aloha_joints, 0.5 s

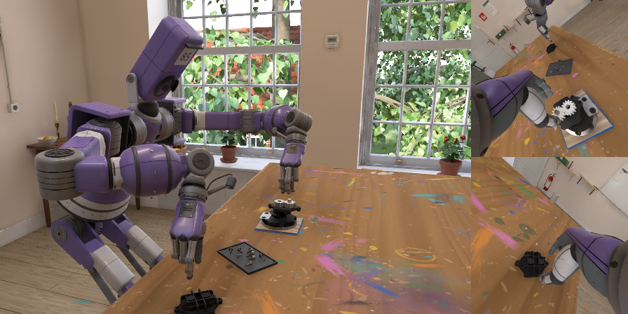R joints 112 72 -82 115 53 -109 118, 474 -406 846, 1 -1 -100, 17 -99 1, 31, tips 15 15 125, 15 79 126, 6 44 74, -10 40 66. L joints 121 35 -81 79 112 -71 -47, 575 64 894, 1 1 -100, -3 100 1, 48, tips 15 -16 125, 24 -78 125, 6 -79 126, -10 -40 66. Torso joints 305. Base. Camera 816 -1068 1256, -34 91 -22, 94 34 -1
[2.108, 0.603, -1.409, 1.382, 1.947, -1.232, -0.822, 0.50, 0.015, -0.016, 0.125, 0.024, -0.078, 0.125, 0.006, -0.079, 0.126, -0.010, -0.040, 0.066, 1.962, 1.249, -1.431, 2.010, 0.918, -1.898, 2.068, 0.33, 0.015, 0.015, 0.125, 0.015, 0.079, 0.126, 0.006, 0.044, 0.074, -0.010, 0.040, 0.066, 0.305, 0.000, 0.000, 0.000]

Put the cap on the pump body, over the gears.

[2.102, 0.602, -1.411, 1.380, 1.946, -1.229, -0.825, 0.50, 0.015, -0.016, 0.124, 0.024, -0.078, 0.125, 0.006, -0.078, 0.126, -0.010, -0.040, 0.066, 1.949, 1.298, -1.463, 1.941, 0.945, -1.866, 2.130, 0.40, 0.015, 0.010, 0.124, 0.015, 0.083, 0.126, 0.006, 0.044, 0.074, -0.010, 0.040, 0.067, 0.307, 0.000, 0.000, 0.000]
